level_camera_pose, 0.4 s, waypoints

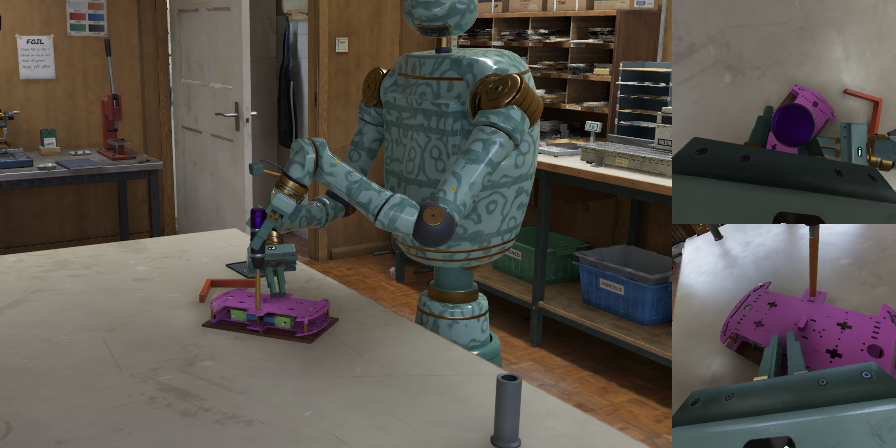R -127 563 1754, 20 55 -81, -97 0 -24, 9. L -163 423 1661, -53 84 -3, -7 -1 100, 31. Base. Camera 626, 0 23 97, 100 -1 0
R468641689520555419403500476009 L459606665447584497493499600031 B500500500

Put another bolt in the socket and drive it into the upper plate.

R468641689520556420403500476010 L459607665447585497493500600000
